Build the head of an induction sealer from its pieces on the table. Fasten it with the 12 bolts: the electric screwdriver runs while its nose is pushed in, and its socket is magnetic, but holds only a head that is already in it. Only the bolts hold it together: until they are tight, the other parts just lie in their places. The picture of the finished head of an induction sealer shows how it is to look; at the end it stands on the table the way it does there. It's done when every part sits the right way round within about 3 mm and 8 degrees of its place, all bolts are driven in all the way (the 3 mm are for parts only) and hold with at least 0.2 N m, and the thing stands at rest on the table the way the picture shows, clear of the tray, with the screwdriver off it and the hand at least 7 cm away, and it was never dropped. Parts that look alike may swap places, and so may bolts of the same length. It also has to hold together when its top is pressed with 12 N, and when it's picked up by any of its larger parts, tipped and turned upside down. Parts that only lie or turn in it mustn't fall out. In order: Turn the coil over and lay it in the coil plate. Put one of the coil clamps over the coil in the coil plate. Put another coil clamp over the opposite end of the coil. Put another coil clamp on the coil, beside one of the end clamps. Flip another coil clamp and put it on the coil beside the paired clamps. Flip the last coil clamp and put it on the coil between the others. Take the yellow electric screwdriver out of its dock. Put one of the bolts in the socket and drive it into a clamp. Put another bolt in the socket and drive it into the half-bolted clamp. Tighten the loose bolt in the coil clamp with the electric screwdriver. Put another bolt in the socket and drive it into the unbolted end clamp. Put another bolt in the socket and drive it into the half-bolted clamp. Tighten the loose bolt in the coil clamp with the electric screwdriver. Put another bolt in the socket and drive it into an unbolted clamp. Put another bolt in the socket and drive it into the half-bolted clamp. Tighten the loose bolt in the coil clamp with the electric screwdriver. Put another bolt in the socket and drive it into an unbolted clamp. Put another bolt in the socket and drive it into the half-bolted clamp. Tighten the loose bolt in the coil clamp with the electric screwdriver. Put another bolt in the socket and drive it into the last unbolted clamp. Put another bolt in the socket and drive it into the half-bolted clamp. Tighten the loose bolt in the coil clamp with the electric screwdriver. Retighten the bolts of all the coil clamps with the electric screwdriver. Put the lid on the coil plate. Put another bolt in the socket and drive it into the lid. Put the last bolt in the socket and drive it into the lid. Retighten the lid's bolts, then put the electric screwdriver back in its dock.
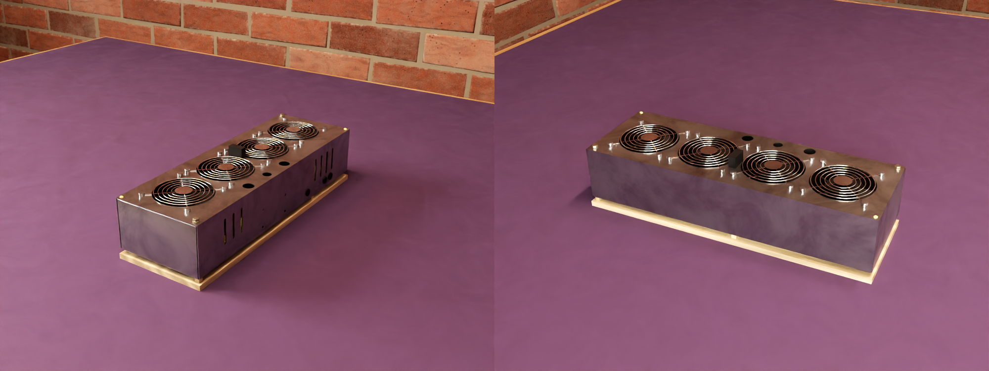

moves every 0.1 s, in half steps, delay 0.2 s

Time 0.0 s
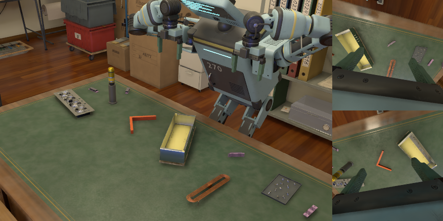C529 R505645644500600500570500429110e465626700 L582645588500600500570500429110e659598590

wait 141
L502498496500496500500
L507496489500492502500
L512494481500488504500
L516494475500482506500
L523492468499476508500
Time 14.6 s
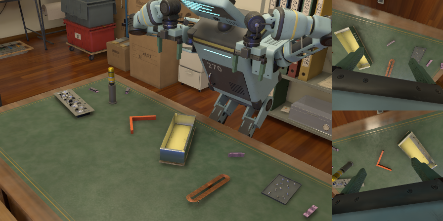C529 R505645644500600500570500429110e465626700 L583645586499600500574501433110e661599590

L527492462499470508500e532518506
L533492456501466508500
L538494453503464510500
L542498449503460510500e540536505
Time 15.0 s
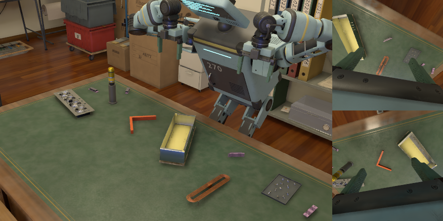C529 R505645644500600500570500429110e465626700 L589643578492600499587506450110e668604591

L546502445505456510500
L548506448507454511500e540546501
L550514446511452513500
L550522446513452511500e532560497
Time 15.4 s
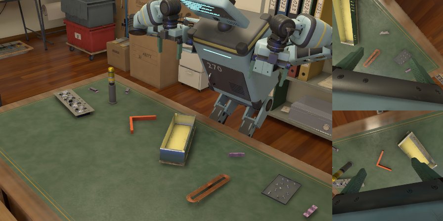C529 R505645644500600500570500429110e465626700 L598643566484599500597516481110e676613591

L548532446515450511500
L542538449517450509500e521568492
L534548452521452508500
L526556456524454506500
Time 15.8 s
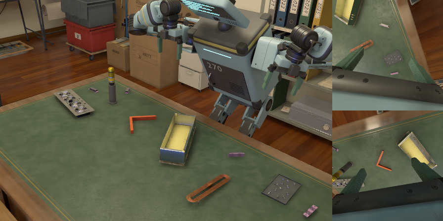C529 R505645644500600500570500429110e465626700 L608649554474597504595524520110e682628589

L513562459526456504500e494574477
L501566462526458502500e482570475
L487568465526460498500e470568470
L473568466528462496500e457568463
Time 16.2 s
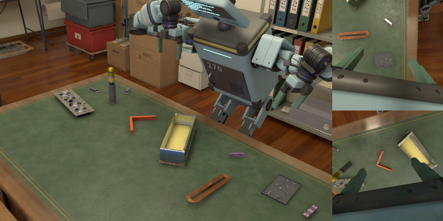C529 R505645644500600500570500429110e465626700 L611662545468594513581520554110e681644584

L455566460527464494500e445560460
L439570459525464492500
L426564452523462490500e417550455
L416560449519462487500
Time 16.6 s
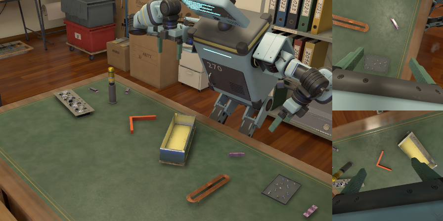C529 R505646644500600500570500429110e465626700 L602677537467592523563503577110e669658576

L412558451515462487500e407524463
L409556453511462487500
L411548453507464485500e404508474
L415544459505466482500
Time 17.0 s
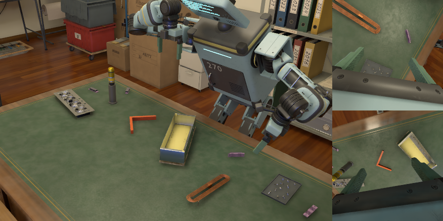C529 R505645644500600500570500429110e465626700 L583690526469591526538487591110e648664568

L418536466503468482500
L424532472499470482500e413490489
L430524474496472480500
L438516477493476481500
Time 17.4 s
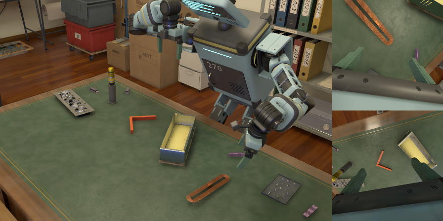C529 R505645644500600500570500429110e465626700 L565698519476594523513480597110e626664565

L443508482491478481500
L451504484491478483500
L457498487489480483500
L465494487489482485500
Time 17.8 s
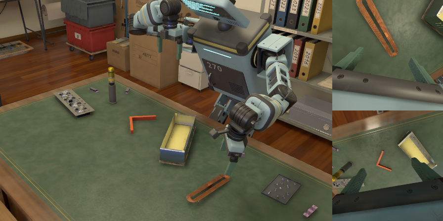C529 R505645644500600500570500429110e465626700 L553700515486598514493485599110e609659566

L469490490489484487500
L477490492489486489500
L481490492491488491500
L485490493492492493500
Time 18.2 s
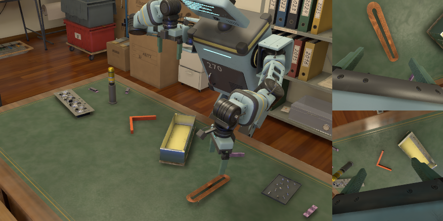C529 R505645644500600500570500429110e465626700 L546698513495600505480494598110e598655568

L488490497494494494500
L494492498494496496500
hold
hold
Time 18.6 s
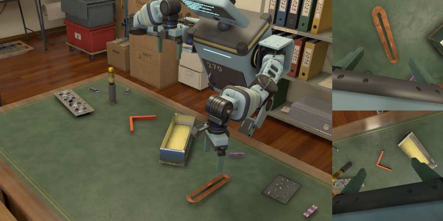C529 R505645644500600500570500429110e465626700 L543696512500600501475499597110e594652570

hold
L498500500
hold
hold
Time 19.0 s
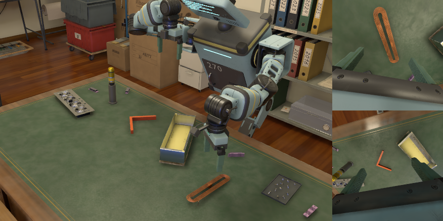C529 R505645644500600500570500429110e465626700 L544696512500600500475500597110e594652570

hold
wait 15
L500502500500502500460
L500504500500512500460
L500506500500526500460e508498497
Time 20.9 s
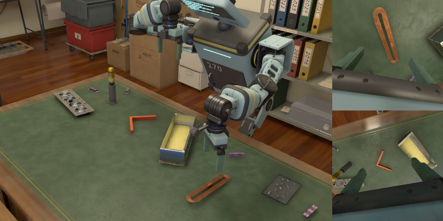C529 R505645644500600500570500429110e465626700 L543696512500600500475500597106e594652570

L500508500498546502500
L500510500498564502500
L498510500496576502500
L498514500496582502500
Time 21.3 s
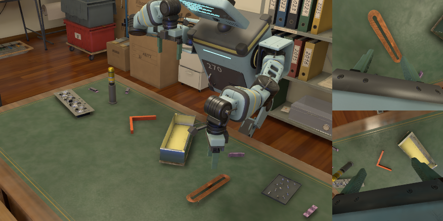C529 R505645644500600500570500429110e465626700 L543698512499600499508501600066e596653569

L500516498496586500500
L500516498496586500500
L498514500494586500500
L500512500494586500500e514502497
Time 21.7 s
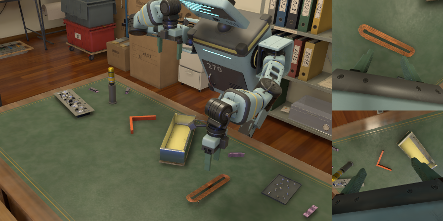C529 R505645644500600500570500429110e465626700 L543700512497600497559504581066e598655568

L500512500494586500500
L500514498494586500500
L500518500494588498500
L498514498492586497500
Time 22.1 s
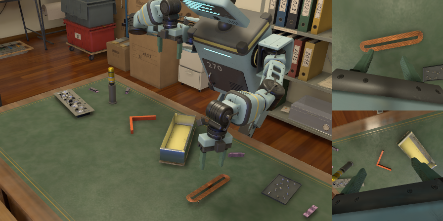C529 R505645644500600500570500429110e465626700 L543704512495600495598506521066e602657567

L498514500492586497500
L500514500492582495500
L500512500492572495500e512500495
L500510500494558498500
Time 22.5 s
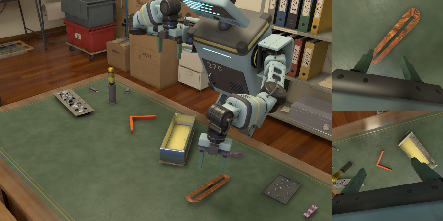C529 R505645644500600500570500429110e465626700 L543707512493599493591503458066e604659567

L500504498496538500500
L500500498498522500500
hold
hold
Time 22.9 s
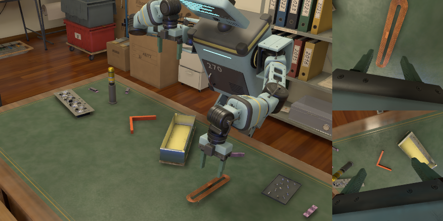C529 R505645644500600500570500429110e465626700 L543708512491599492574501433066e606659566

hold
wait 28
L498516500500502498496
L494542498502502496500
L492560495502502496500
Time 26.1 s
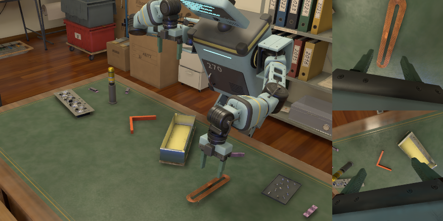C529 R505645644500600500570500429110e465626700 L543708512492599492572500431065e605659566

L492564495502502498500
L496562498
L496554498
L496542498
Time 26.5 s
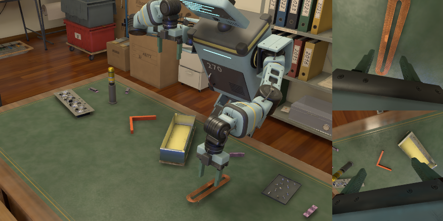C529 R505645644500600500570500429110e465626700 L541721511494600494571500430062e599664569

L498528498
L500518498
L500508498
hold
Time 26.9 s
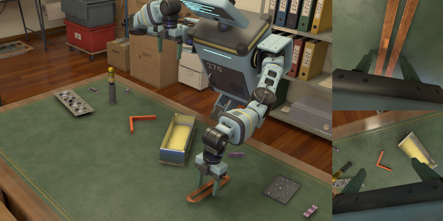C529 R505645644500600500570500429110e465626700 L541729511494600494571500430062e596666571

hold
L500500500500500498476
L500500500
hold
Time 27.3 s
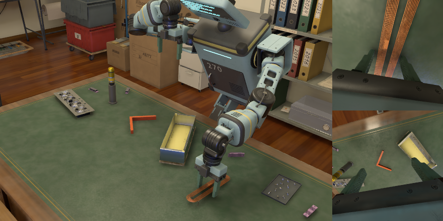C529 R505645644500600500570500429110e465626700 L541730510494600494571500430061e595667571

hold
hold
hold
hold
L500500500500500500490
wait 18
L500492500
L500484500
L500470498
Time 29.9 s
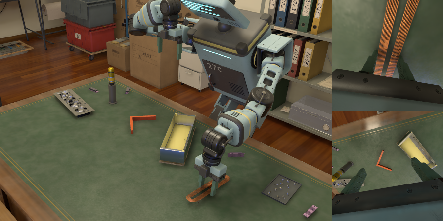C529 R505645644500600500570500429110e465626700 L541730511495600494571500430045e594666571

L500458500
L500460500
L500472500
L500486500
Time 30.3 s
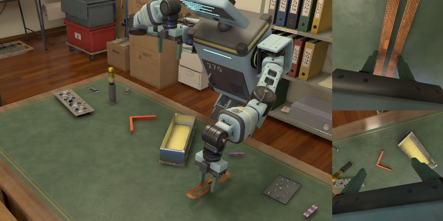C529 R505645644500600500570500429110e465626700 L541723510494600494571500430045e596663570

L500494500
hold
hold
hold
